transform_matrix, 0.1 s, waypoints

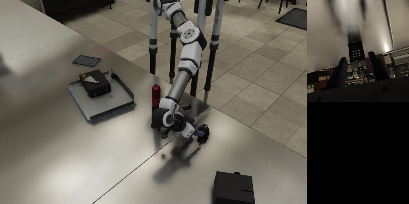R 642 417 49, -66 38 -64, -50 -87 0, 43. Base. Camera 1392 688 856, -64 -42 -64, -55 83 0
matrix: 0.557 -0.500 -0.663 0.642 -0.321 -0.866 0.384 0.417 -0.766 -0.001 -0.643 0.049; gripper: 0.043
base: 0.000 0.000 0.000

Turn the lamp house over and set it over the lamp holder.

matrix: 0.568 -0.506 -0.649 0.618 -0.336 -0.863 0.377 0.432 -0.751 0.004 -0.660 0.023
